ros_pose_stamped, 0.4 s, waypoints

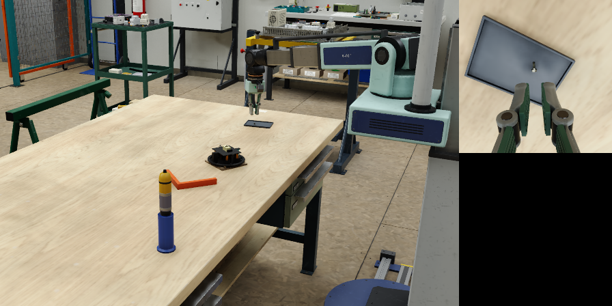R 671 -346 819, 0 0 -100, 79 61 0, 12. Base. Camera -200 1900 1488, 38 -86 -34, -91 -41 2
pose: {position: {x: 0.6708, y: -0.3457, z: 0.8195}, orientation: {x: -0.443, y: -0.896, z: -0.001, w: 0.000}}
gripper: {position: 0.0120}
base: {forward: 0.0000, left: 0.0000, turn_left: 0.000}

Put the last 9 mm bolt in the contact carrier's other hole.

pose: {position: {x: 0.6696, y: -0.3470, z: 0.7789}, orientation: {x: -0.428, y: -0.904, z: -0.008, w: 0.000}}
